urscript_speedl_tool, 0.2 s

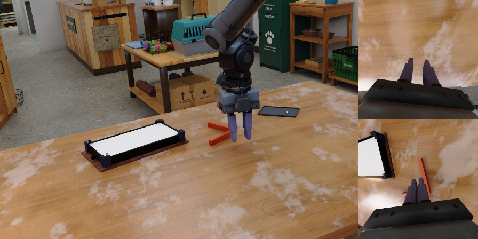R 109 488 1426, -40 92 -1, 75 33 57, 6. L 121 431 1010, 0 100 -1, 99 0 15, 28. Base. Camera 583, -3 35 94, 100 10 0

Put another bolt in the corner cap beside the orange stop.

speedl(in_tool([-0.001, -0.204, 0.056, -0.25, 0.59, -0.17]), a=5) # right
rq_move(242) # right
speedl(in_tool([0.000, 0.000, 0.000, 0.00, 0.00, 0.00]), a=5) # left
rq_move(180) # left
set_base([0.000, 0.000, 0.00])
